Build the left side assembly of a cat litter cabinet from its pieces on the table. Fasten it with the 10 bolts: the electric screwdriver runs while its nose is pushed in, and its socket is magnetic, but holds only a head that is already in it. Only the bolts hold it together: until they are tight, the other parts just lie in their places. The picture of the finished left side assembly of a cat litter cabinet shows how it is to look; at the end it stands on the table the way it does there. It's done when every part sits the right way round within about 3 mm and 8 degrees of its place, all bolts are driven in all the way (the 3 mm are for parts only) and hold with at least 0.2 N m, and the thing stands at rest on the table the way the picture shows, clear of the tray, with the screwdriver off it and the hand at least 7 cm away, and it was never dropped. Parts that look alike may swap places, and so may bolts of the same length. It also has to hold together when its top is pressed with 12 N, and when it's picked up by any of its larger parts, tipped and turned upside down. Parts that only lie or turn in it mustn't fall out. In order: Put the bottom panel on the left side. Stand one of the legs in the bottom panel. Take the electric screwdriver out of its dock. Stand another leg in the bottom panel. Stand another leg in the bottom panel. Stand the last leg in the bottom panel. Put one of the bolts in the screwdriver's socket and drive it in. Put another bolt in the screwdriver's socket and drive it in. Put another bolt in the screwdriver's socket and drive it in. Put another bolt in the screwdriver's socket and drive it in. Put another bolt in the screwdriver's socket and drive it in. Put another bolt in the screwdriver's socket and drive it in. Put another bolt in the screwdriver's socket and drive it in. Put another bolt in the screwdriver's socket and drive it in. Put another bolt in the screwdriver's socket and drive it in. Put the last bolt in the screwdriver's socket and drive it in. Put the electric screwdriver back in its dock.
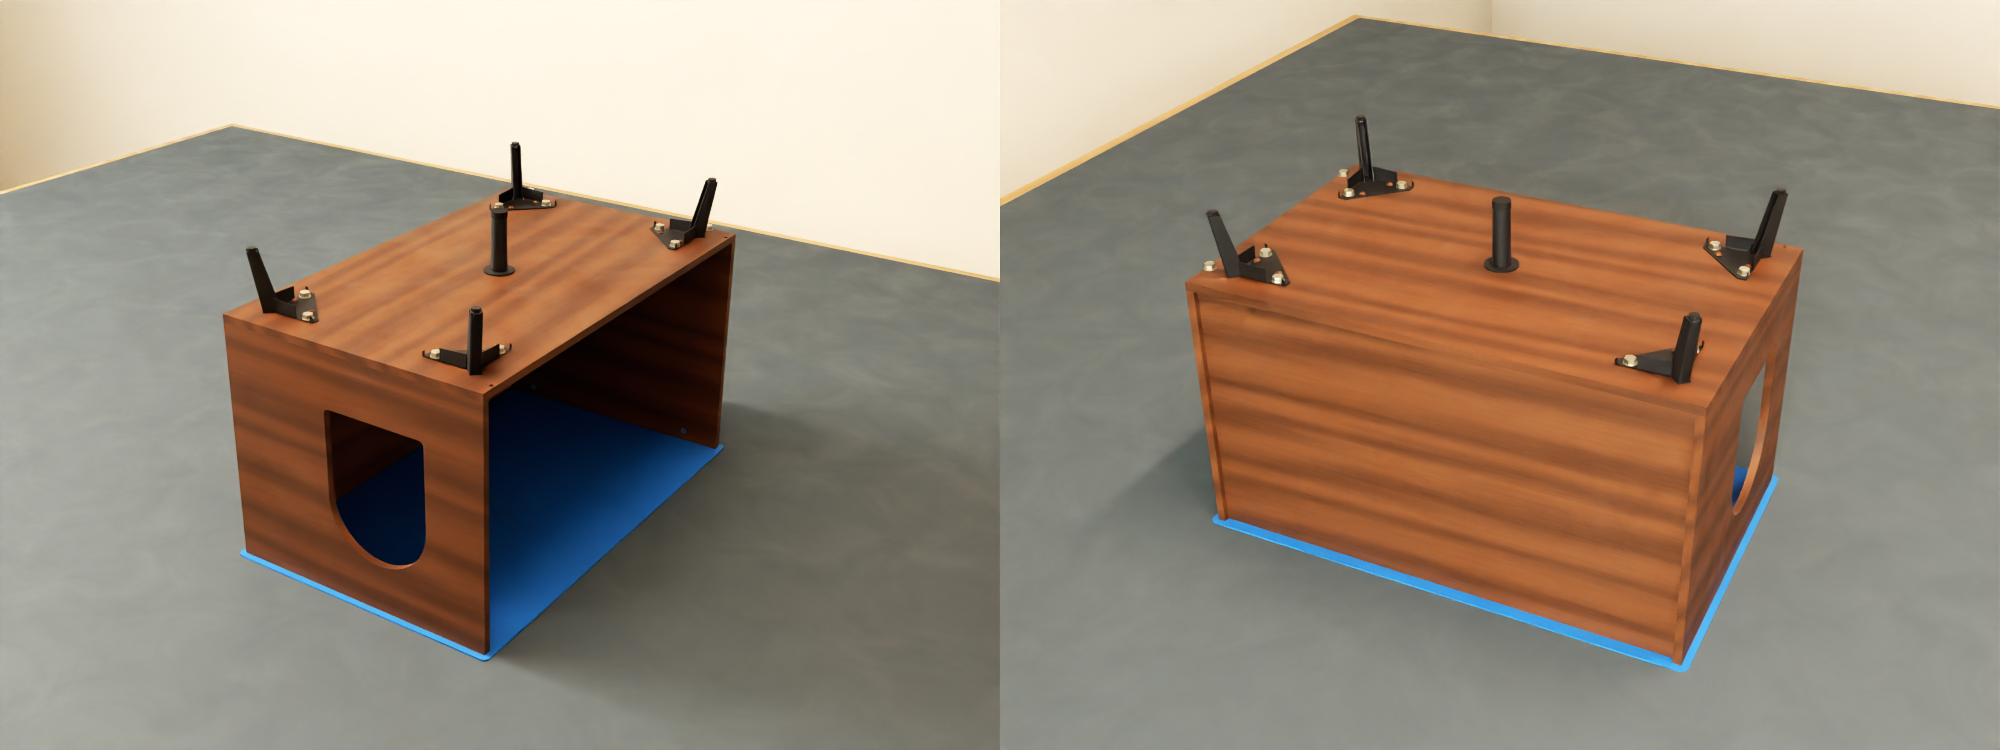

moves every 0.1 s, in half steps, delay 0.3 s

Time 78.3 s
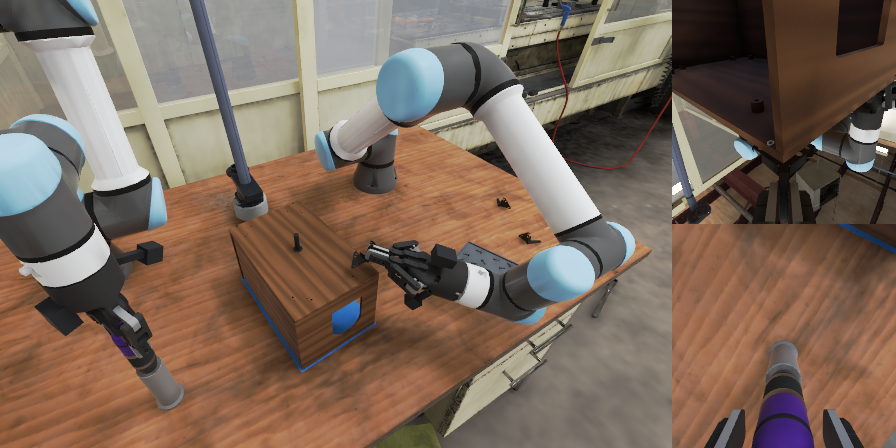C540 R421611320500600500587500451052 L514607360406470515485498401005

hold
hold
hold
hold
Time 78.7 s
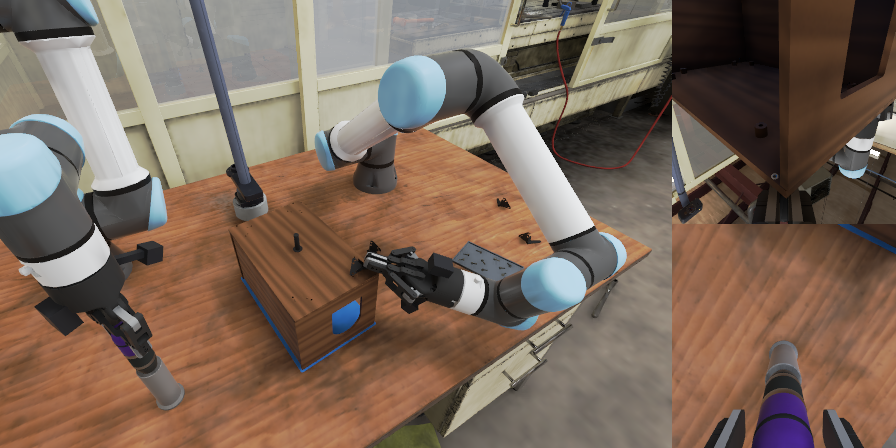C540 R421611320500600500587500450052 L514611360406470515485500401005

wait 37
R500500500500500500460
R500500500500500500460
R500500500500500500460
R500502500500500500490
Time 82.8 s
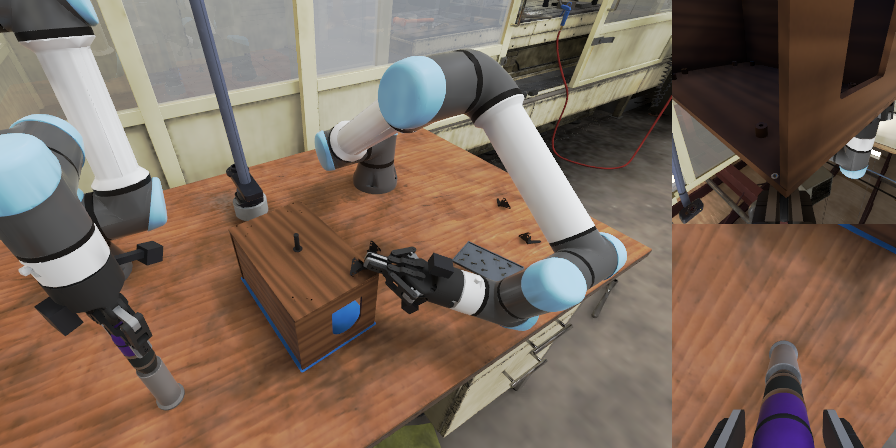C540 R421611320500600500587500450047 L514611360406470515485500401005

R500502500500500500490
R500492500500500500490 L498502499
R500478500 L499506497
R500466500 L500508500
R500462500 L500508500
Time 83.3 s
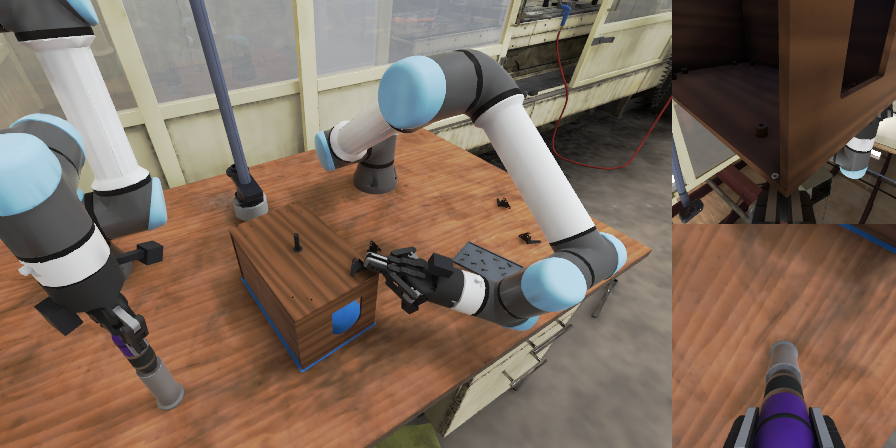C540 R421611320500600500587500450033 L514611360406470515485500401005

R499472502
L500502500
hold
hold
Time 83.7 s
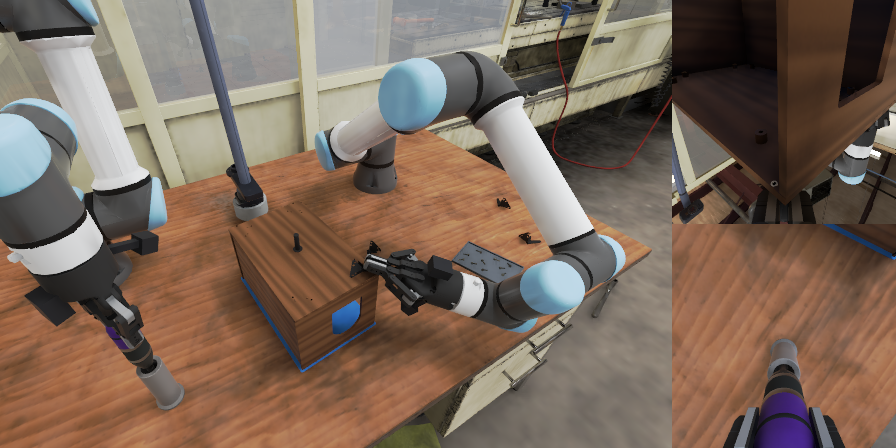C540 R421604321500600500587500450033 L514613360406470515485500401005

hold
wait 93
L500500500500500500514
hold
hold
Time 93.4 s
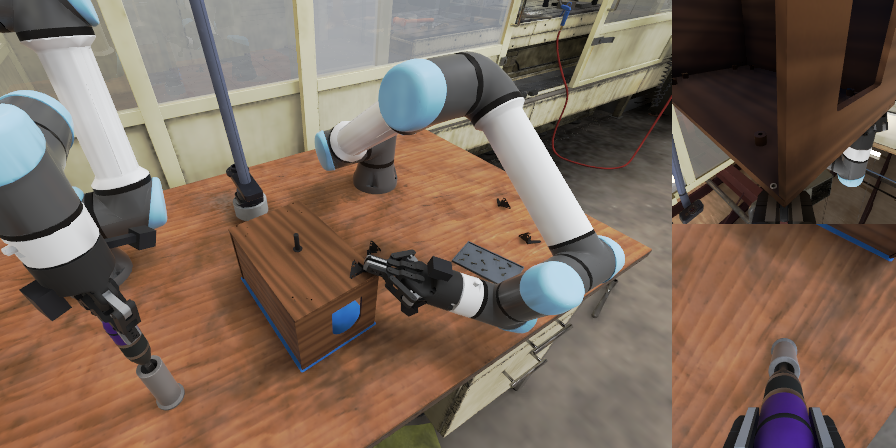C540 R421604321500600500587500450033 L514613360406470515485500401005

hold
L505494499
L513484498
L522482501497504498500
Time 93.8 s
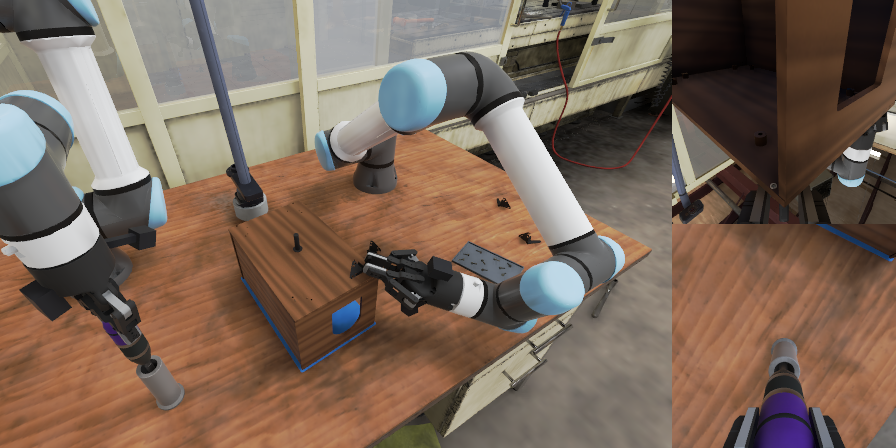C540 R421604321500600500587500450033 L514613360406470515485500401020

L527490509492508498500
L527504521487514495500
L521520531482520492500
L516532540477524489500
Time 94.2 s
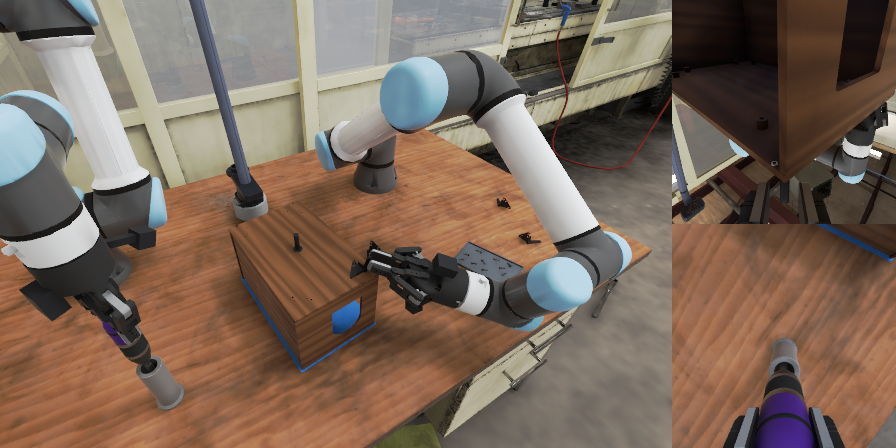C540 R421604321500600500587500450033 L517610360406471517483498402020

L513538542476524486500
L510538543478524482500
L504536544479524481500
L501532547477524480500
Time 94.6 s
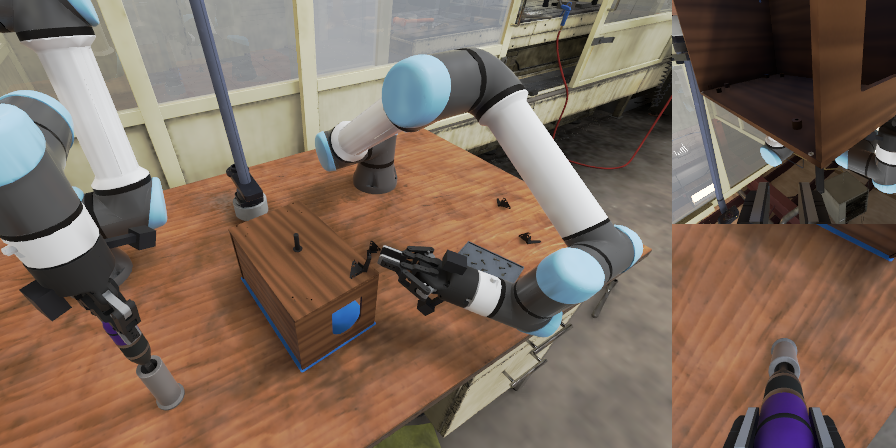C540 R421604321500600500587500450033 L522615367408481534468486406020

L497530545477522480500
L492526546477522480500
L488524549475522479500
L485522549475522479500
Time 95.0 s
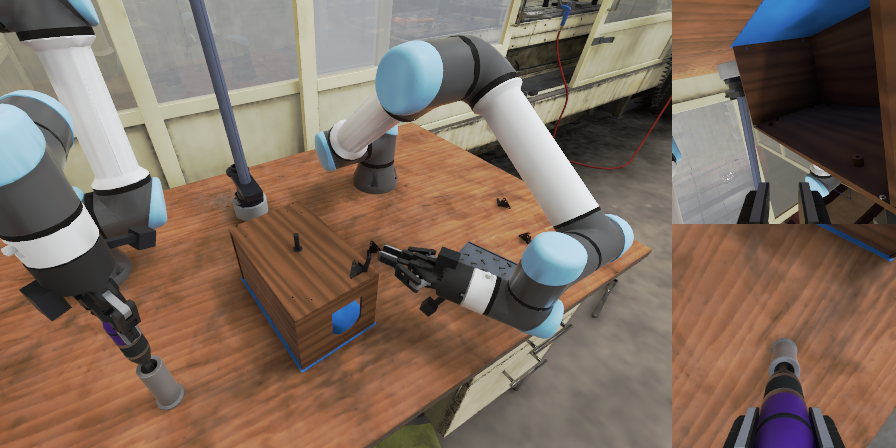C540 R421604321500600500587500450033 L523622377414499551451477416020

L483522548477522480500
L481522544477522480500
L483522541477524480500
L487522539479524481500
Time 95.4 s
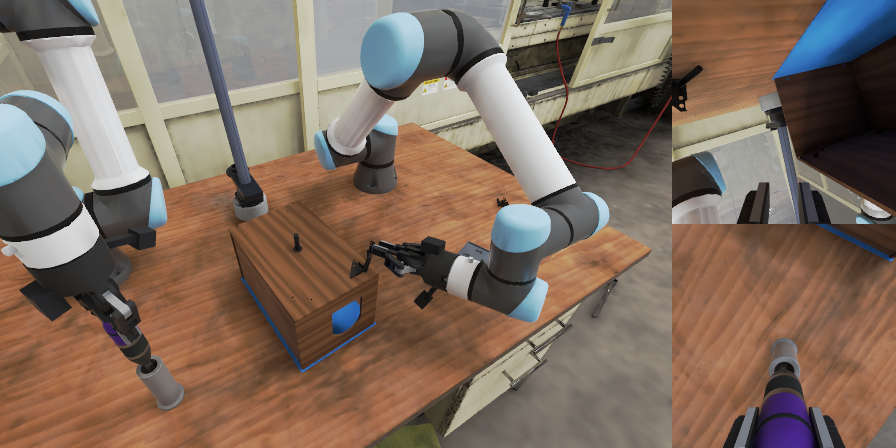C540 R421604321500600500587500450033 L520628387424520562435472429020

L487524539479524481500
L490524533478524482500
L492524530478524482500
L495524525479524481500
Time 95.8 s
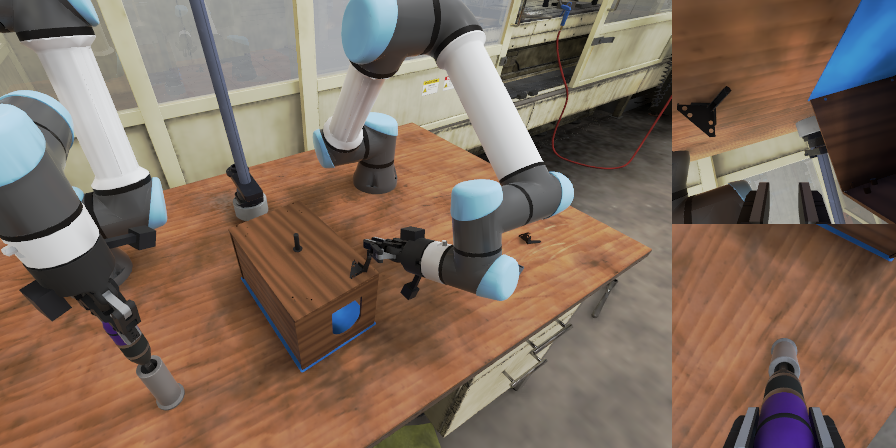C540 R421604321500600500587500450033 L517633397439540569420471447020

L497524521479526481500
L498522515480524483500
L498518511483520485500
L500514507486516487500
